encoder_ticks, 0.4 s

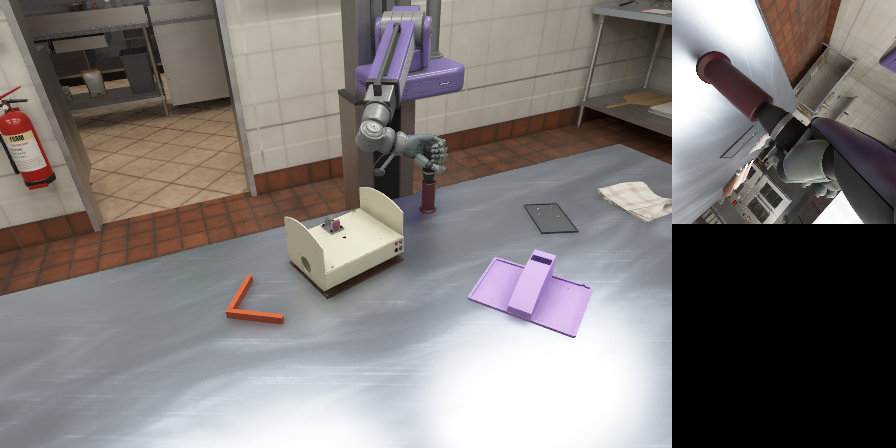R joints 38 70 57 67 -99 151, 557 -123 158, 84 50 -20, -54 80 -26, 0, tips 36 65 102, 19 31 76, 6 29 74, -9 26 68, -19 29 65. Torso joints 682. Base. Camera 1527 -781 711, -80 27 -53, 35 93 -6
2478,2848,57,2813,923,3763,0,36,65,102,19,31,76,6,29,74,-9,26,68,-19,29,65,682,0,0,2048

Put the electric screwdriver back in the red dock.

2477,2847,57,2810,925,3764,0,33,73,97,20,29,52,6,29,72,-9,29,53,-16,30,63,682,0,0,2048
